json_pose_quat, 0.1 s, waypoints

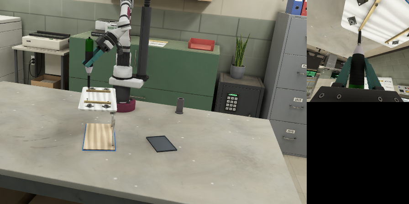R 370 -71 324, 46 -54 -71, 76 65 0, 36. Camera 1778 473 669, -94 -15 -32, -19 98 9
{"arm": {"position": [0.370, -0.071, 0.324], "rotation": [0.347, 0.388, 0.838, -0.162], "gripper": 0.036}}

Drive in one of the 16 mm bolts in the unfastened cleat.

{"arm": {"position": [0.369, -0.069, 0.320], "rotation": [0.348, 0.389, 0.838, -0.162], "gripper": 0.000}}
